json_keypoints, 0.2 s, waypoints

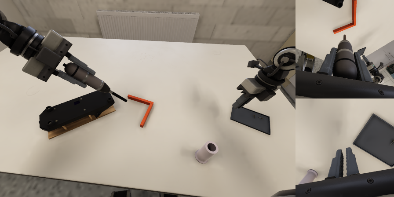R 379 -391 91, 0 17 -99, 12 -98 -16, 8. L 418 140 244, 2 -63 -78, 59 -63 51, 35. Base. Head -6 50. Camera 117 -8 489, 64 -7 -77, -10 -99 0
{"right": {"points": [378.5, -410.7, 209.5, 377.2, -376.9, 93.5, 380.6, -404.5, 88.9]}, "left": {"points": [415.9, 215.1, 338.0, 434.1, 122.9, 258.5, 402.0, 157.2, 230.3]}, "base": [0.0, 0.0, 0.000], "head": [-0.104, 0.873]}

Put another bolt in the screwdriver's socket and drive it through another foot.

{"right": {"points": [369.9, -454.3, 196.3, 370.8, -427.1, 78.6, 370.3, -456.0, 75.4]}, "left": {"points": [415.7, 215.5, 338.9, 431.1, 126.2, 257.1, 404.8, 154.4, 233.8]}, "base": [-0.1, 0.0, 0.000]}
